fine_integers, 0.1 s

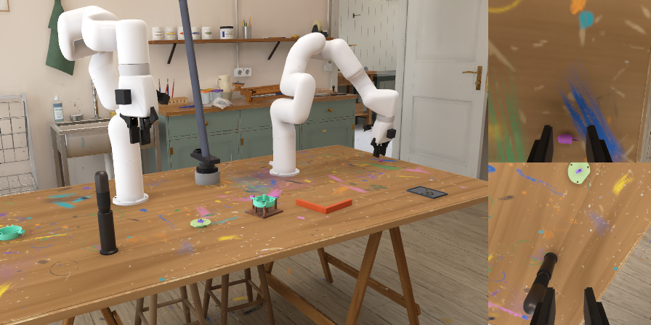R 490 -400 311, 0 0 -100, 90 45 0, 28. L 135 800 49, -21 5 -98, -9 99 7, 32. Camera 1656 -730 516, -85 46 -24, 48 88 -3
48984,-39987,31097,-16539,-26708,67,2802,13517,79965,4931,1430,-29293,-880,3237

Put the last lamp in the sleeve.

48984,-39990,31101,-16539,-26710,67,2802,13724,79956,4708,1336,-28447,-720,3238
